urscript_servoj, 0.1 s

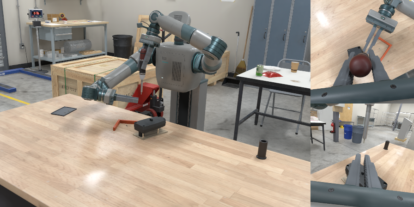R joints 61 16 -51 71 -46 87 -74, 574 63 185, -57 81 -12, 82 57 0, 9. L joints 113 30 -74 109 -79 99 -118, 559 84 372, 33 -12 -94, -34 -94 0, 33. Torso joints 580. Camera 1917 1129 730, -78 -54 -31, -58 81 3
servoj([1.0644, 0.2861, -0.8926, 1.2408, -0.7952, 1.5254, -1.2971]) # right
rq_move(236) # right
servoj([1.9776, 0.5295, -1.2847, 1.9010, -1.3865, 1.7328, -2.0621]) # left
rq_move(189) # left
set_torso([0.580])

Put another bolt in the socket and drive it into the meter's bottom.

servoj([1.0900, 0.3042, -0.8876, 1.2093, -0.8125, 1.5757, -1.3509]) # right
rq_move(228) # right
servoj([1.9863, 0.6430, -1.2735, 2.0356, -1.3278, 1.7350, -2.0335]) # left
rq_move(224) # left
